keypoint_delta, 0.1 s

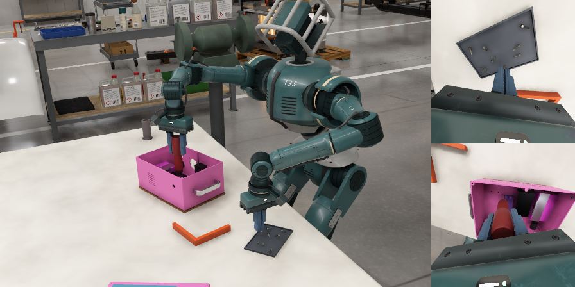R -160 645 1549, 0 100 -1, -87 0 49, 35. L 92 795 1288, -4 100 7, -89 -1 -46, 2. Base. Camera 833, -2 38 93, 100 5 0

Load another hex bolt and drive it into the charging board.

R499469499472500517532500483 L503494507488495534483497520
